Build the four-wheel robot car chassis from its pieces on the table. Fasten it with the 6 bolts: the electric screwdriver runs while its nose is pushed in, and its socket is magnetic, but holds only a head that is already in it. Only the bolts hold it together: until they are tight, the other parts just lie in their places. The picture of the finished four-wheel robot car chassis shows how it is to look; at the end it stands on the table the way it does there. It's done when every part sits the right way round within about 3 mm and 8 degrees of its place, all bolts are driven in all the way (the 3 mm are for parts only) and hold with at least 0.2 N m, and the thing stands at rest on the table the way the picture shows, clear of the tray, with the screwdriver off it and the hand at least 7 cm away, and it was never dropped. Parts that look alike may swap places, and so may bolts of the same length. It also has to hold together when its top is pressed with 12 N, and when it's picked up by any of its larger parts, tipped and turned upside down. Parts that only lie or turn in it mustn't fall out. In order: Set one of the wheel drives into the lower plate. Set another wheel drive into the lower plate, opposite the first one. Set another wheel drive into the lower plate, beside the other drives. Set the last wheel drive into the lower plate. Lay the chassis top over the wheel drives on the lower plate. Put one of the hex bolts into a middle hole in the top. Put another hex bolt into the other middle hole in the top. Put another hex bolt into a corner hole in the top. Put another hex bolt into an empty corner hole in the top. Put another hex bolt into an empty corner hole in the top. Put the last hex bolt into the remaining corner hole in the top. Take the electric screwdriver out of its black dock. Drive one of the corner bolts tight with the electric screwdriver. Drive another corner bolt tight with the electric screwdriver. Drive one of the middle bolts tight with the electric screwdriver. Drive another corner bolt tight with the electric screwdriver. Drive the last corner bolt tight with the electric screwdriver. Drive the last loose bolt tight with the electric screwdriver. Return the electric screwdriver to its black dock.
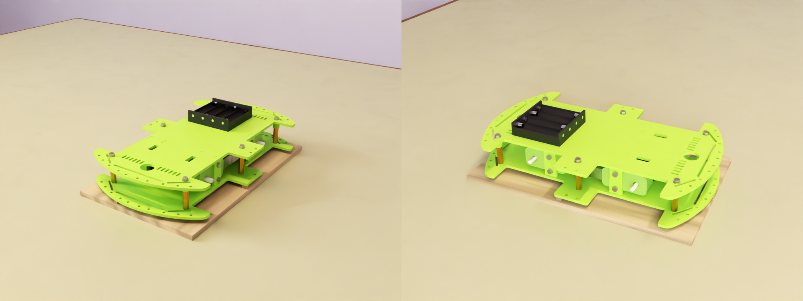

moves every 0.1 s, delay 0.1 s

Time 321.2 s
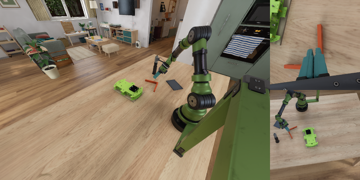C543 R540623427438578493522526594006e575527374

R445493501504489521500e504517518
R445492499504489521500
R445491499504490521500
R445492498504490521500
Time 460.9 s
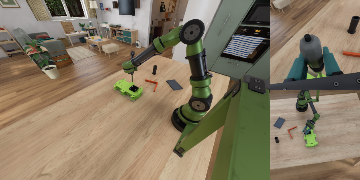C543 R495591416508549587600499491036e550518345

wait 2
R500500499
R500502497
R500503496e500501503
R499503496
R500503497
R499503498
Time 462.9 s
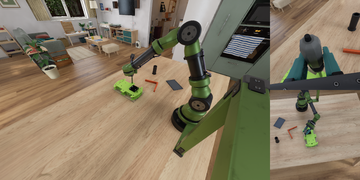C543 R494595414508549587600499491036e549519347

R500504500
hold
R501505500
hold
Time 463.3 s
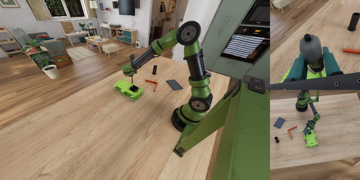C543 R494595414508549587600499491036e548519347

hold
hold
hold
hold
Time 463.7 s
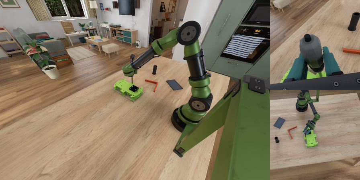C543 R494595414508549587600499491036e548519347

hold
R500505501
hold
hold
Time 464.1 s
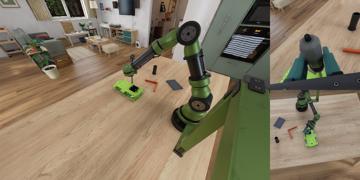C543 R494596414508549587600499491036e548519347

hold
hold
hold
hold
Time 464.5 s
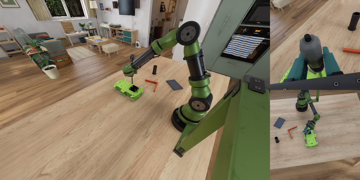C543 R494596414508549587600499491036e548519347

hold
hold
R500504501
hold
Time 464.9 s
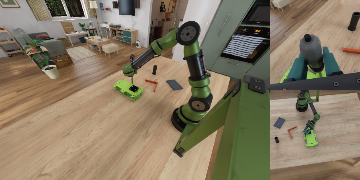C543 R494596414508549587600499491036e548519347

R500504501
hold
hold
hold
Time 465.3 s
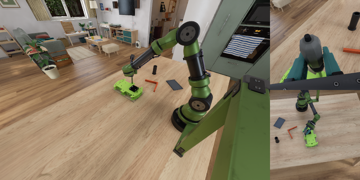C543 R494596414508549587600498492036e548519347

hold
hold
R500504501
hold
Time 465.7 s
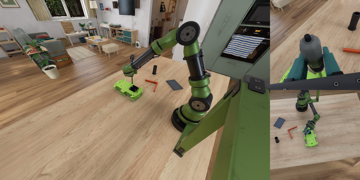C543 R494596414508549587600499491036e548519347

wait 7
R500502501
R500500501
R500499501501498501500
R500500501501496501500
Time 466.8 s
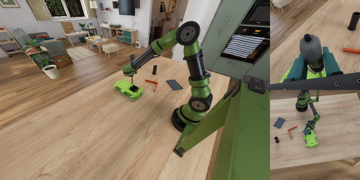C543 R494595414508549587600499492036e549519347

R499499501501495500500
R499498501501496500500
R500496501
R500494501
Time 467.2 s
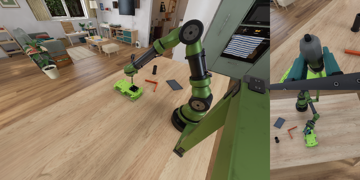C543 R494595414503549587600499497036e550518346

R500492501
R500492502
R500493502500499500500
R500496501
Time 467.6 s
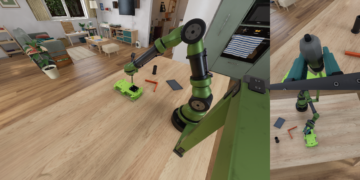C543 R494592415502548587600499498036e552517345

hold
hold
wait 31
R500494500
R500485500500501500500
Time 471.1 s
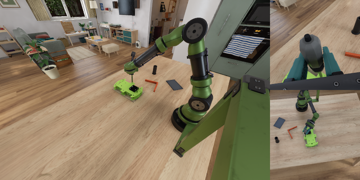C543 R494592415502549587600499498036e552516345

R503482501499506503500
R509488503499513508500
R513496504499520512500
R516502505498524514500
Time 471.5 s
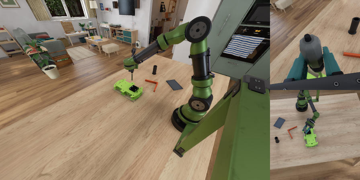C543 R497586416510550586599507485036e553516344

R517503504497525515500
R519504504497526515500
R518504503497526514500
R516504502497526514500
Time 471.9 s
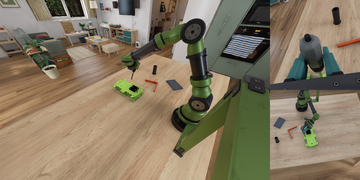C543 R504588417529558576582526449036e551518347

R515504502497526515500
R516504502497527515500e501505512
R516504502497527514500
R515504502497526514500
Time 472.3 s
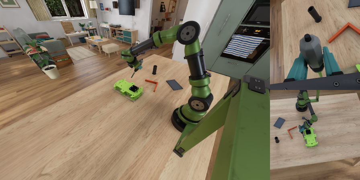C543 R510590418541567562554537424036e551519351

R514503502497526514500
R514503501497527513500
R514503501497527513500
R513503502497527513500
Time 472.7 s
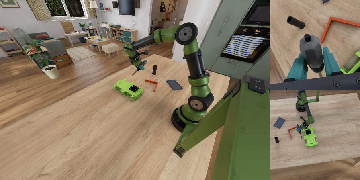C543 R517592418546580538506540408036e552521356

R512502502497527512500
R512501502497527512500
R512501502497527512500
R511500502496527512500
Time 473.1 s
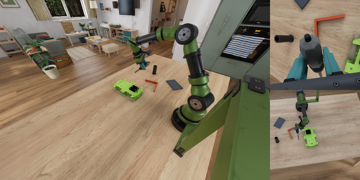C543 R522593419542589519467534412036e554522359

R510499503496528512500
R509498505497528512500
R508498505497527512500
R508498505497527512500
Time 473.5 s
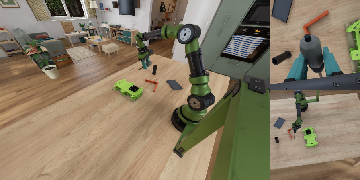C543 R527593421527596497425519436036e560522363

R508497506496528511500e516501509
R507496507495528511500
R506496508495527511500
R507496509496527511500
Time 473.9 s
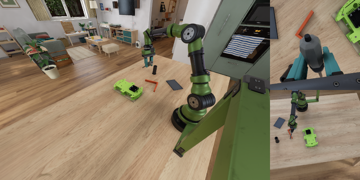C543 R530592423506599484404501471036e566523367

R507496510495527511500
R507494511495528512500
R507494513494528512500
R507493514494527511500
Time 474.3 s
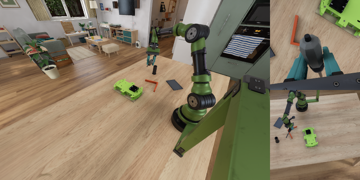C543 R534590428481596480402483513036e572523368

R506492514494527511500
R507491515494527512500
R508491517493527512500
R508491518493527512500
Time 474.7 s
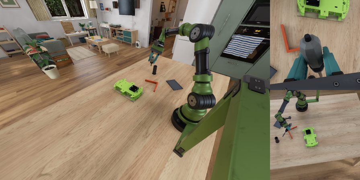C543 R536587433460590483417472547036e576523368

R508490519493527511500
R508490520493527511500
R509490521493527511500
R510489522493527512500
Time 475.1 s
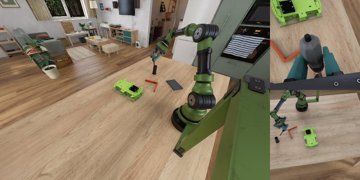C543 R540583442438578496453467582036e582523368

R510488523492526512500
R510490524491526512500
R510491525491526512500
R511492525492526512500
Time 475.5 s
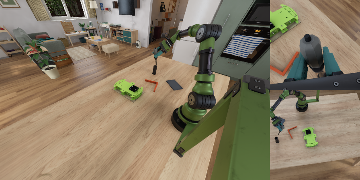C543 R545579452427566514494473596036e584523369

R512493526492526512500
R512494527492526513500
R512498529492526513500
R512502530493526513500
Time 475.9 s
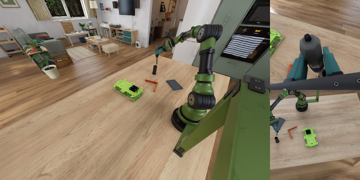C543 R550576464425555536535488593036e585524369

R509516523495520510500
R504536511497510505500e505508510
R500548502499503501500
R499546499e501513515
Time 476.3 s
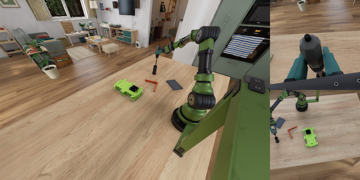C543 R553587472429549550557499582036e586527373

R499538499
R500529500
R500520501
R500512501
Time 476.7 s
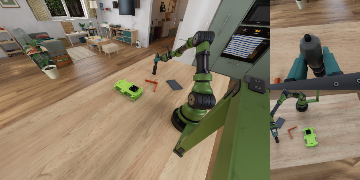C543 R553601472429549550557499582036e586531378

R500507501
R501505500
R500504500
hold
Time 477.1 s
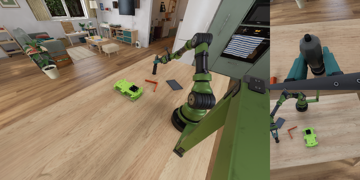C543 R553605472429549550557499582036e587533379

hold
hold
hold
R500502500500500500520
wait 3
R500501500
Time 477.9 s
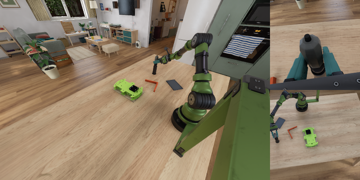C543 R553606472429549550557499582047e587534380

hold
hold
R504495497
R510490494
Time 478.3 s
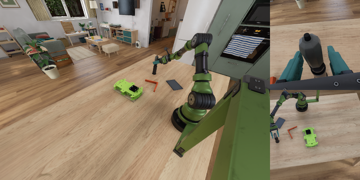C543 R553605472429549550557499582056e587533379

R516486490e496489490
R518483488
R517484488
R515487491
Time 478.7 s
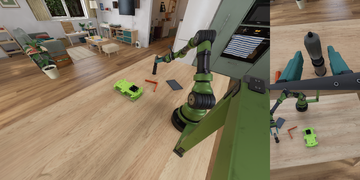C543 R560599467429549550557499582056e587528374

R509492494
hold
hold
hold
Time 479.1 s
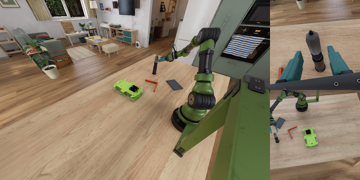C543 R563597465429549550557499582056e588527373

hold
hold
hold
hold
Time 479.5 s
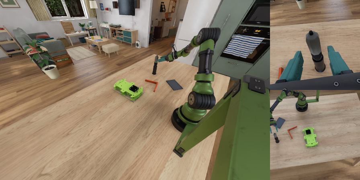C543 R563597465429549550557499582056e588527373

hold
hold
hold
hold
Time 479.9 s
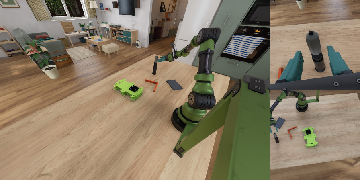C543 R563597465429549550557499582056e588527373

done
